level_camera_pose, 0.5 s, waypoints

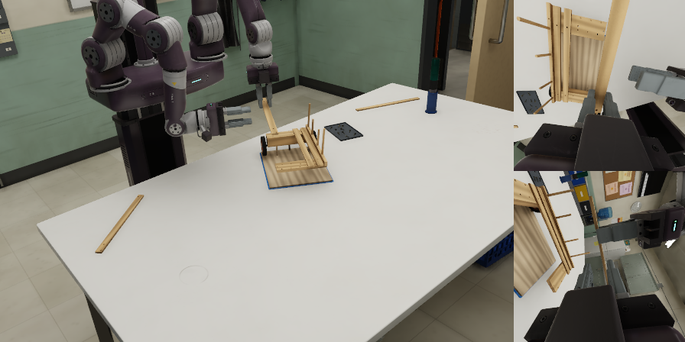R -74 561 1432, 99 0 11, 0 -100 -1, 28. L -17 544 1487, 1 100 -1, -99 1 -10, 18. Base. Camera 794, -4 47 88, 100 8 0
R482640608599500511500400499028 L496636622501600499401501490018 B500500500

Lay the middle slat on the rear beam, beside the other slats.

L496636622500600499401500490015 B501501500
